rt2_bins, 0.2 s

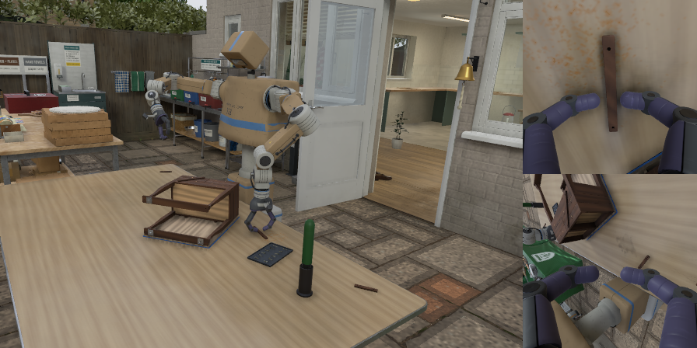R 382 -173 282, 0 71 -70, 0 -70 -71, 21, tips 0 -19 130, 0 19 131. L 279 469 6, 0 0 -100, 98 -19 0, 20, tips 0 19 130, 0 -18 130. Base. Camera 1138 1615 654, -57 -77 -28, -81 59 4

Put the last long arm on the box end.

0 128 128 128 128 128 128 212 128 128 128 128 128 128 129 127 123 128 128 128 214 128 128 128 128 128 128 128 128 128
